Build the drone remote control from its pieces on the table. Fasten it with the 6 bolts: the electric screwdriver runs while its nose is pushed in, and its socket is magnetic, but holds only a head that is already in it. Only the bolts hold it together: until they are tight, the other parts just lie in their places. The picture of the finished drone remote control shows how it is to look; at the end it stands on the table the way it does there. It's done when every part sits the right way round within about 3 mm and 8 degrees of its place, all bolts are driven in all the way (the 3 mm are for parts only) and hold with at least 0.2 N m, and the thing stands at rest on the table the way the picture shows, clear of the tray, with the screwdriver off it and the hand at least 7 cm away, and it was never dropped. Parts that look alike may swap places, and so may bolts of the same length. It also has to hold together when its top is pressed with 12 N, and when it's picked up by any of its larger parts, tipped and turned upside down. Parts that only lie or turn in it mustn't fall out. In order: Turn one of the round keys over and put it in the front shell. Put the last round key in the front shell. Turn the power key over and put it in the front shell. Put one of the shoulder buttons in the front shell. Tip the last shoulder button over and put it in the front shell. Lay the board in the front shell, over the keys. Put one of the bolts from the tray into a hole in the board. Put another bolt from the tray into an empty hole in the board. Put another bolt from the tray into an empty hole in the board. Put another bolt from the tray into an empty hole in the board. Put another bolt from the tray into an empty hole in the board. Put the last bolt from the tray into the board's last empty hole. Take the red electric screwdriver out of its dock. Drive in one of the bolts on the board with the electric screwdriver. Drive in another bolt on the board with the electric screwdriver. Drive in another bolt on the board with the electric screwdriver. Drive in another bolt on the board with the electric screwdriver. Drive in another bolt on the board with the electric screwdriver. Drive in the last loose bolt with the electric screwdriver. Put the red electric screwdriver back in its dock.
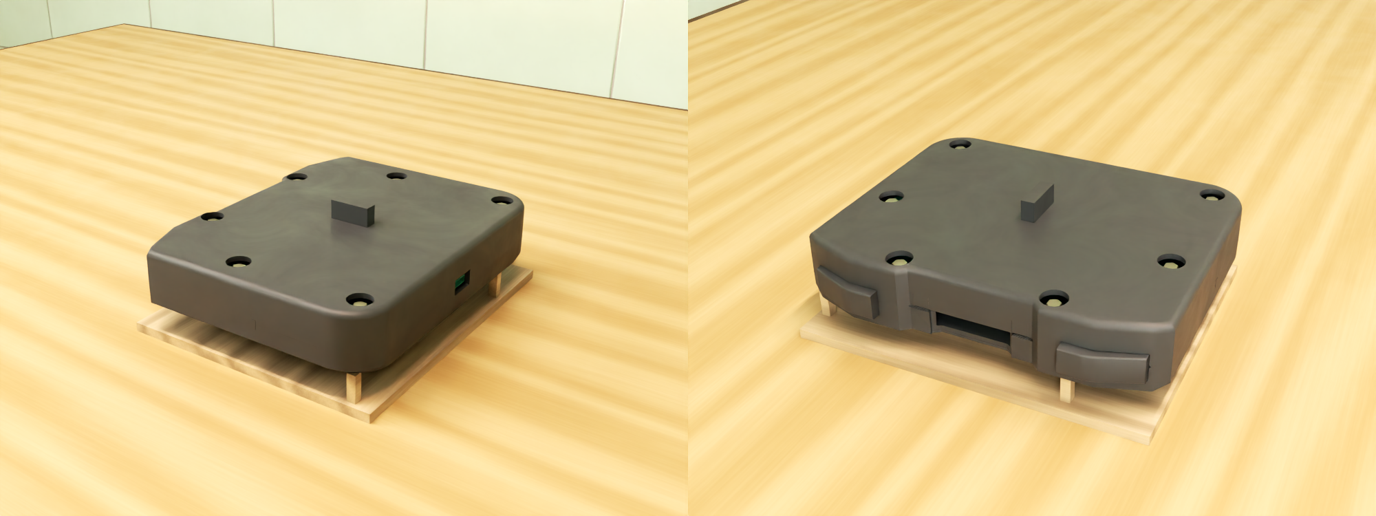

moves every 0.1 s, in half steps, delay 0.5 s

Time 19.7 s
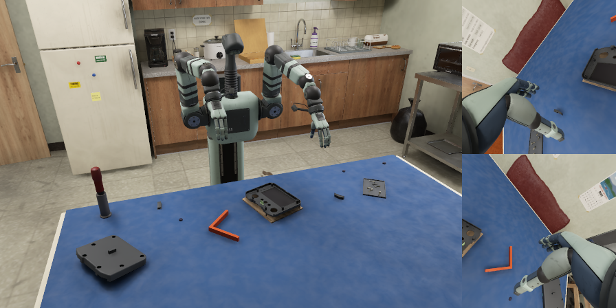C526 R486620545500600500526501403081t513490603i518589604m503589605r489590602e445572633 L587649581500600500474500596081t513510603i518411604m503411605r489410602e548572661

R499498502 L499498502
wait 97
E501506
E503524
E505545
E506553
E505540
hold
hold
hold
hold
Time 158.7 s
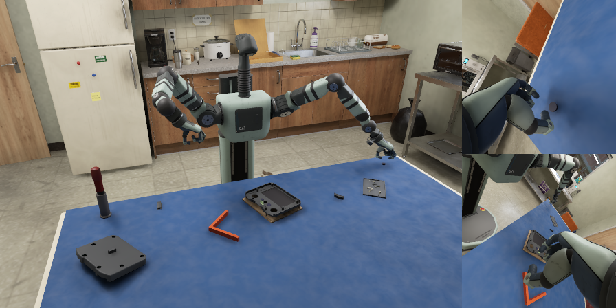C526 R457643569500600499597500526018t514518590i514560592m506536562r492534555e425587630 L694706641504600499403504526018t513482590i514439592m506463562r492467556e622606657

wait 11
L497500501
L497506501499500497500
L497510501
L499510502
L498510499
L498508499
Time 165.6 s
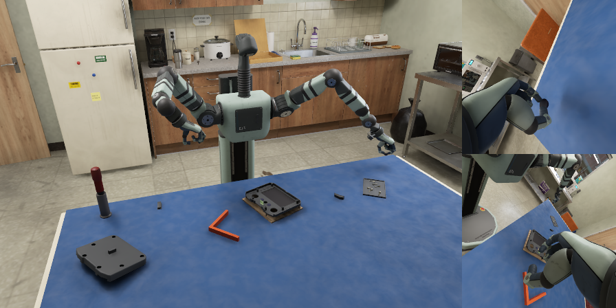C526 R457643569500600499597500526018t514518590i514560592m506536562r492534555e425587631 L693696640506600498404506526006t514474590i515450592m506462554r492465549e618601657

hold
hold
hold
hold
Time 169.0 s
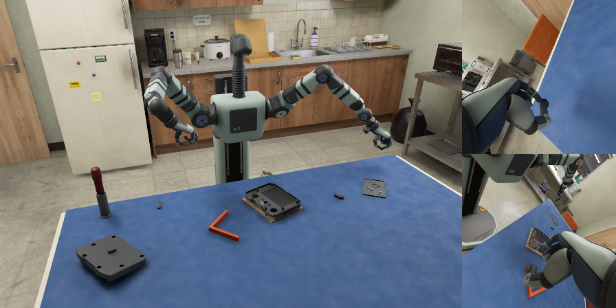C526 R446643566499600499597501526018t514518590i514560592m506536562r492534555e416587628 L683688638505600498404506526006t514474590i515450592m506462554r492465549e605595657

B500460499
B500473499
B500486500
hold
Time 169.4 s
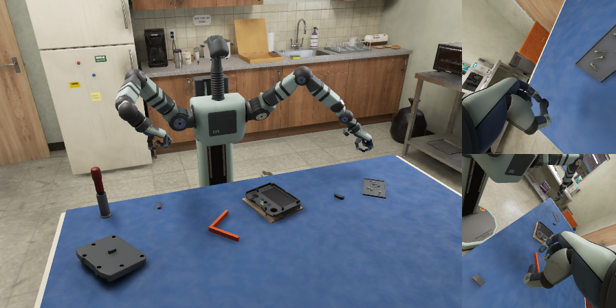C526 R420643559500600500597500525018t514518590i514560592m506536562r492534555e392587622 L657688630506600498404506526006t514474590i515450592m506462554r492465549e581595650

L505504504499500502500
hold
L496496501
hold
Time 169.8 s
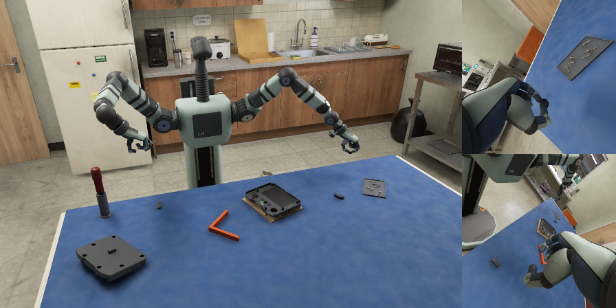C526 R404644555500600500597500525018t514518590i514560592m506536562r492534555e374587617 L641687626506600498404507526006t514474590i515450592m506462554r492465549e564595645

hold
hold
Lt501496499
hold
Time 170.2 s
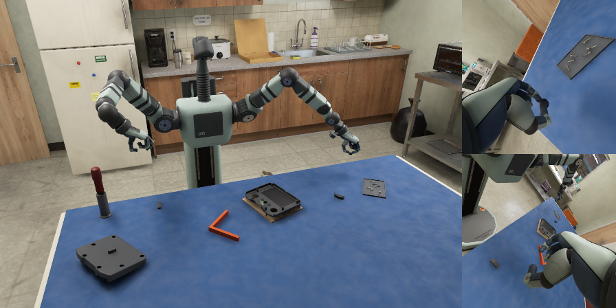C526 R406643555500600499597501525018t514518590i514560592m506536562r492534555e373587617 L642688626505600498404505526006t514474590i515450592m506462554r492465549e563595645

hold
Lt501496498
hold
hold
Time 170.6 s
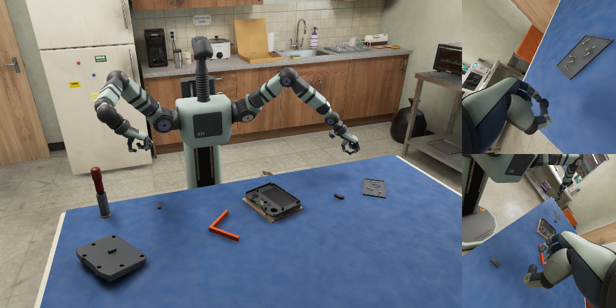C526 R405643555500600499597500525018t514518590i514560592m506536562r492534555e373587617 L642688626505600498404506526006t514474590i515450592m506462554r492465549e563595645

hold
hold
hold
hold
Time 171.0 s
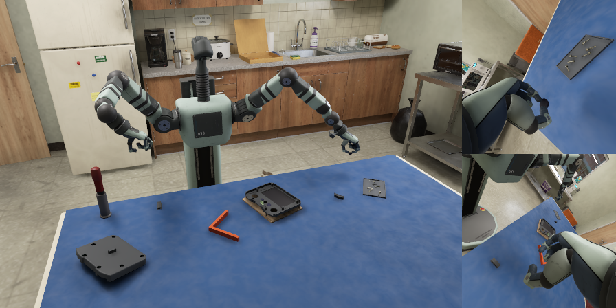C526 R405643555500600499597500525018t514518590i514560592m506536562r492534555e373587617 L642688626505600498404506526006t515474591i515450592m506462554r492465549e563595645

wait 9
L494498498500502500500
L482498490500506500500
L467496479500514500500t500496499
L447498468500522500500
L432498457499526502500
L418500448501530503500
L413500444501534503500
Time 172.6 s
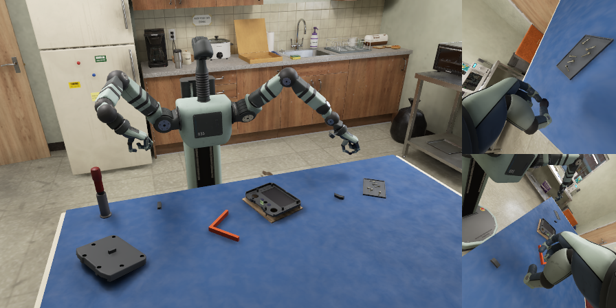C526 R405643555500600499597500525018t514518590i514560592m506536562r492534555e373587617 L641688626505600498404506526006t515474590i515450592m506462554r492465549e563595645

L414500447499534502500
L415498450499532502500
L415496450502532501500
L414496447502534501500
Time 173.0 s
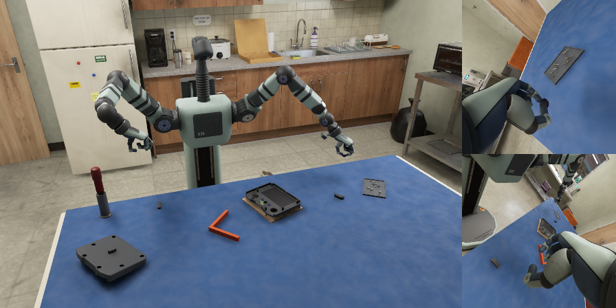C526 R405643555500600499597500525018t514518590i514560592m506536562r492534555e373587617 L631688619504600497409505541006t515474591i515450592m506462554r492465549e558592644

L413500444501534503500
L417500446501532503500t500496498
L414500447499530502500
L414500449499530502500
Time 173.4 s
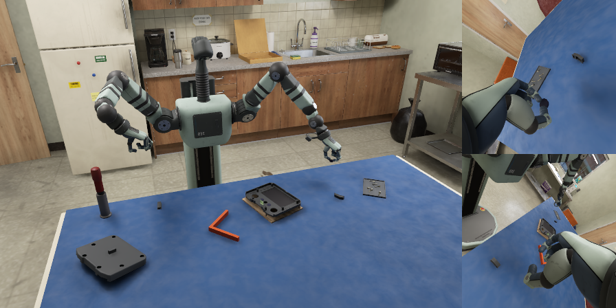C526 R405643555500600499597500525018t514518590i514560592m506536562r492534555e373587617 L612688606503600497422504562005t515474591i515450592m506462554r492465549e550587641

L412500448502530501500
L412502446502530501500
L415504445499528502500
L415506443499528502500
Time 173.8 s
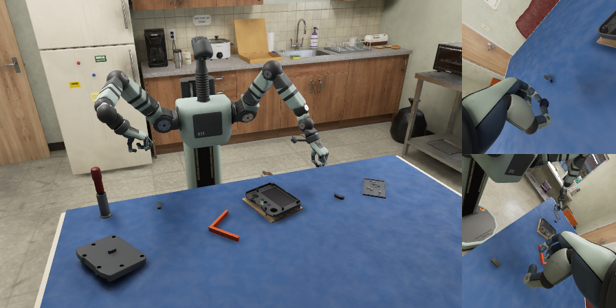C526 R405643555500600499597500525018t514518590i514560592m506536562r492534555e373587617 L593688594501600498440502580005t515474591i515450592m506462554r492465549e542585637

L419508446502528501500
L418510448502526501500
L417510446500524500500
L415514445500522500500
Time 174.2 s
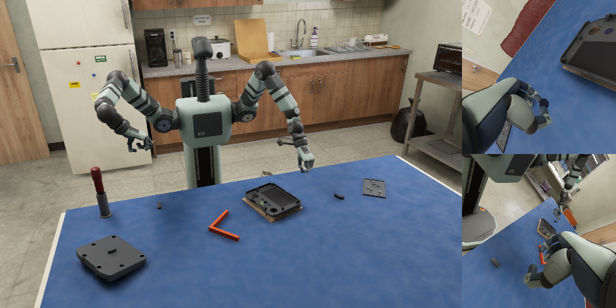C526 R405643555500600499597500525018t514518590i514560592m506536562r492534555e373587617 L573688582501600499460501592005t514474591i515450592m506462554r492465549e534584633

L416518448500518500500
L421522453499514502500
L433526459499508502500
L449530469e490526474
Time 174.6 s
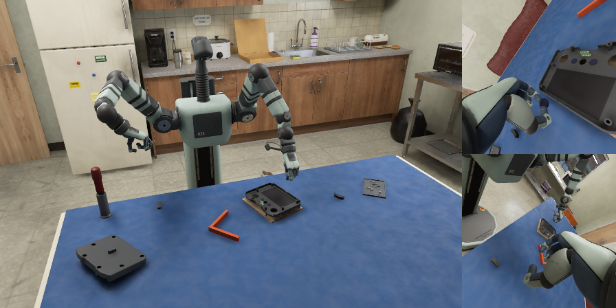C526 R405643555500600499597500525018t514518590i514560592m506536562r492534555e373587617 L555690569500600500480500598005t514474591i515450592m506462554r492465549e526586627

L468528481
L486522491
L495510496498502499500
hold
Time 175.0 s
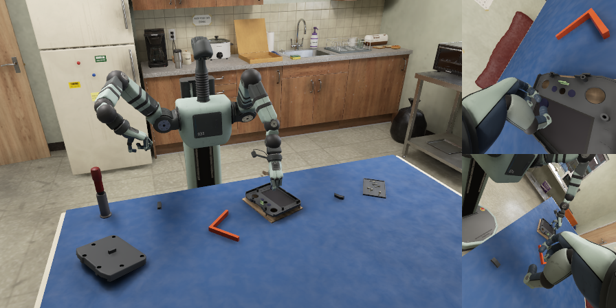C526 R405643555500600499597500525018t514518590i514560592m506536562r492534555e373587617 L536694557500600500494500600005t514474591i515450592m506462554r492465549e517591621

hold
hold
hold
hold
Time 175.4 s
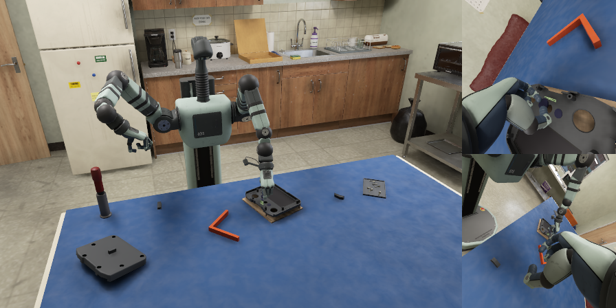C526 R405643555500600499597500525018t514518590i514560592m506536562r492534555e373586617 L528700552499600500495500600005t514474591i515450592m506462554r492465549e515596616

hold
hold
hold
hold
L501500503
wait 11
L503502503
L506504502
L508506501
L510508501
L510508503
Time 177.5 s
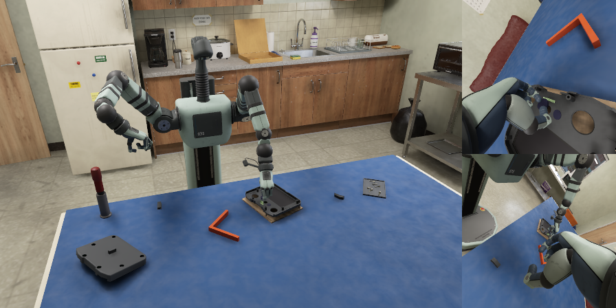C526 R405643555500600499597500525018t514518590i514560592m506536562r492534555e373586617 L528701552500600500496500600005t514474591i515450592m506462554r492465549e515596616

L510508503
L508508501
L506508500
L504508501
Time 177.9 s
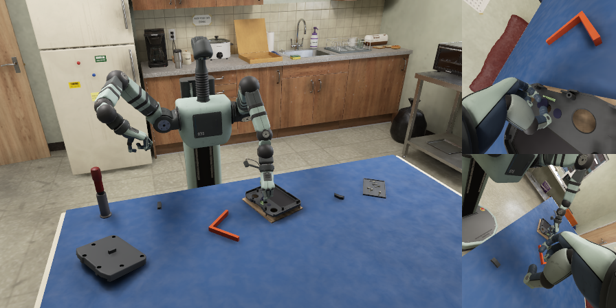C526 R405643555500600499597500525018t514518590i514560592m506536562r492534555e373586617 L529702552500600500496500600005t514474591i515450592m506462554r492465549e516597615

L501510503
L501510503
L501510503
hold
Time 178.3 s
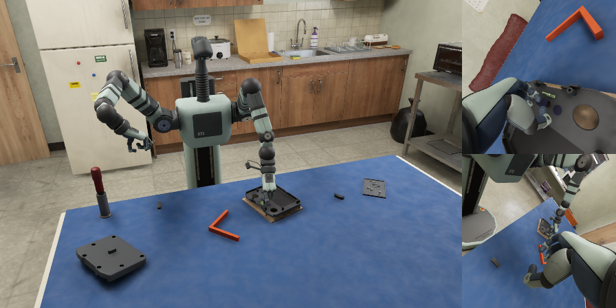C526 R405643555500600499597500525018t514518590i514560592m506536562r492534555e373586617 L531704552500600500496500600005t514474591i515450592m506462554r492465549e518598614

L501498503
hold
hold
hold
